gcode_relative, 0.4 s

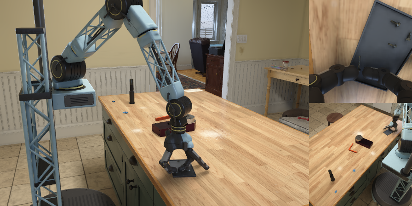R 436 -542 771, 0 0 -100, 100 6 0, 6, tips 0 -16 158, 30 124 157, 0 13 160, -30 122 159. Camera -14 -1526 1362, 32 91 -26, 94 -33 0

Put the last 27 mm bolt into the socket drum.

G91 G1 X6.6 Y1.1 Z-0.4 A0.0 B0.1 C9.0 S6.0
